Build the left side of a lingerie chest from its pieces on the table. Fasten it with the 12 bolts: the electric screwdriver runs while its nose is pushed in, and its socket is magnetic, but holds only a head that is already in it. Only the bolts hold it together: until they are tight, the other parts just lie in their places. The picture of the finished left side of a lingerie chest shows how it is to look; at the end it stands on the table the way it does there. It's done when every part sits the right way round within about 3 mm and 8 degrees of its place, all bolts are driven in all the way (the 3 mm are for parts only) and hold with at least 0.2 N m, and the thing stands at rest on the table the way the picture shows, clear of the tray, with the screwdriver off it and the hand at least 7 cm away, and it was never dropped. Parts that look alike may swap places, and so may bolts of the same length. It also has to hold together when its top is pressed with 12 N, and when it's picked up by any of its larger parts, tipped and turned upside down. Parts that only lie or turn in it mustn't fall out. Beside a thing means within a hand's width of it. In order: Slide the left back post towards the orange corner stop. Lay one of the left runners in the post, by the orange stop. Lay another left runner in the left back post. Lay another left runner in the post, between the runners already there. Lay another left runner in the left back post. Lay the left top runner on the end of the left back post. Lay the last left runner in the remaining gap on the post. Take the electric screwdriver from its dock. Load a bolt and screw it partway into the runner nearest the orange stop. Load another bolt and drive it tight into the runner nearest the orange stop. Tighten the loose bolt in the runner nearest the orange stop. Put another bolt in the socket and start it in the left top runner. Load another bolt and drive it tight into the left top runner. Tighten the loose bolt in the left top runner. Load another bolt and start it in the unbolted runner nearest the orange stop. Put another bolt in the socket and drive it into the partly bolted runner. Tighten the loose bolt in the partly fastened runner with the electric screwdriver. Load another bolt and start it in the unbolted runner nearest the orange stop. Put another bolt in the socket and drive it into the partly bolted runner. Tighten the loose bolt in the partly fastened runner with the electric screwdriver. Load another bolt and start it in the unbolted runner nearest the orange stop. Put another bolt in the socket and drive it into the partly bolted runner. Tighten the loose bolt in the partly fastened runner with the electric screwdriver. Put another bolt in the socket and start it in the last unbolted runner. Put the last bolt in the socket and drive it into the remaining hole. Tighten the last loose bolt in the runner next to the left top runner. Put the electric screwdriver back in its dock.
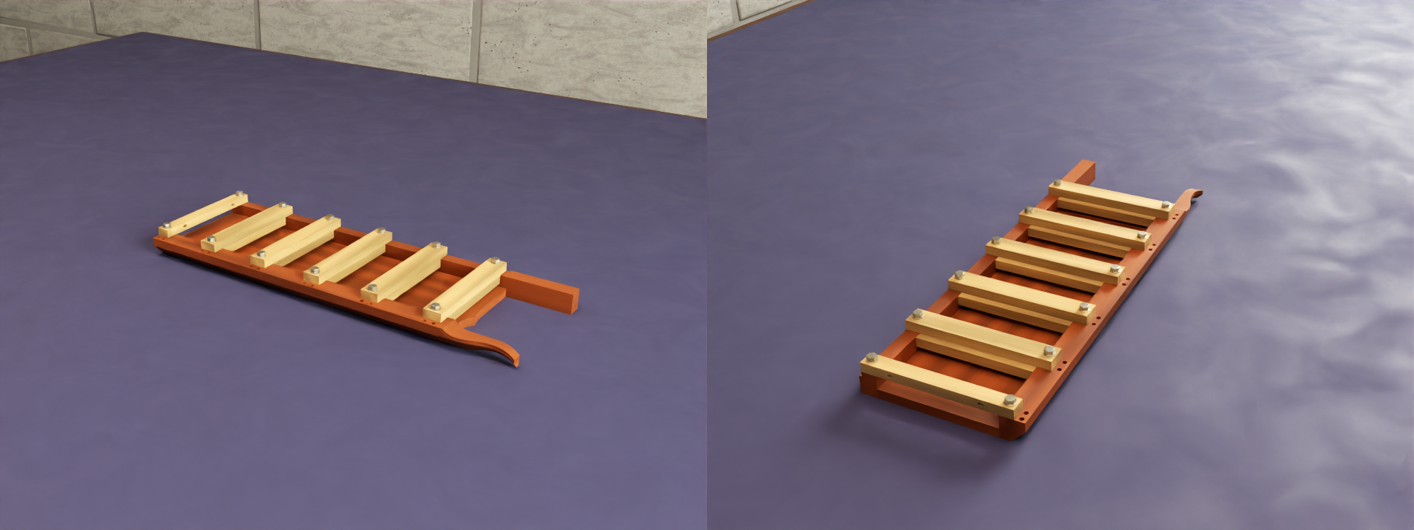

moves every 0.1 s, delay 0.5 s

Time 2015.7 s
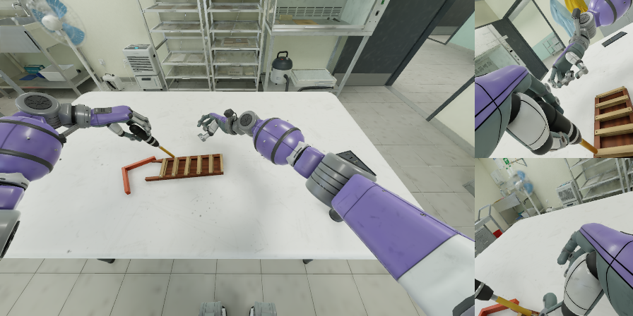C550 R462601368415549479476500597029t516517607i516577608m506543574r490541566e551570293 L420591353535591520420540456022t516475624i524438625m507439626r490457556e396567265 E500550

hold
hold
hold
hold
hold
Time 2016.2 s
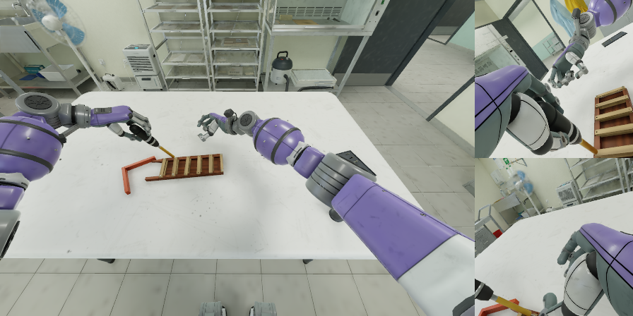C550 R462601368415549479476500597029t516517607i516577608m506543574r490541566e551570293 L420591353535591520420540456022t516475624i524438625m507439626r490457556e396567265 E500550

hold
Lt501478494
hold
hold
hold
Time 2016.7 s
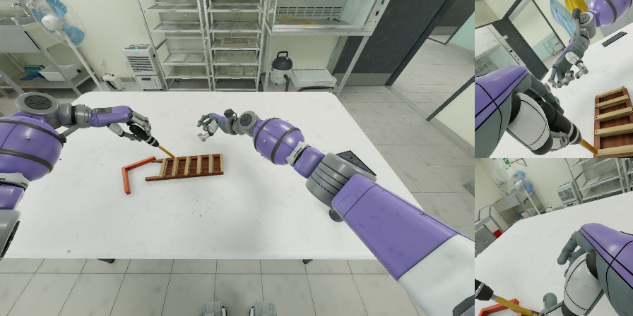C550 R462601368415549479476500597029t516517607i516577608m506543574r490541566e551570293 L420591353535591520420540456022t516475624i524438625m507439626r490457556e396567265 E500550

hold
hold
hold
hold
hold
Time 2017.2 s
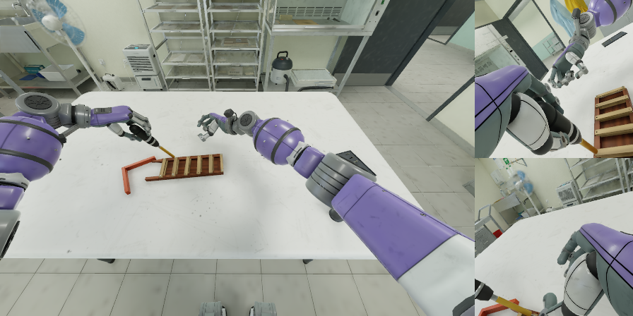C550 R462601368415549479476500597029t516517607i516577608m506543574r490541566e551570293 L420591353535591520420540456022t516475625i524438625m507439626r490457556e396567265 E500550

hold
hold
hold
Li498508498
hold
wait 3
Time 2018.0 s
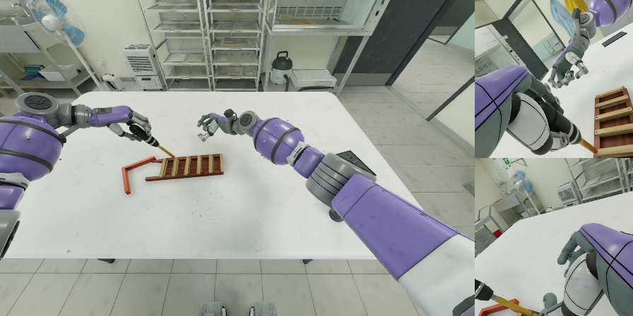C550 R462601368415549479476500597029t516517607i516577608m506543574r490541566e551570293 L420591353535591520420540456022t516475625i524438625m507439626r490457556e396567265 E500550

L505498503498500503500t500477493
L513495507496500507500
L518494510494500511500
L520494511493500512500
L519495511493500511500
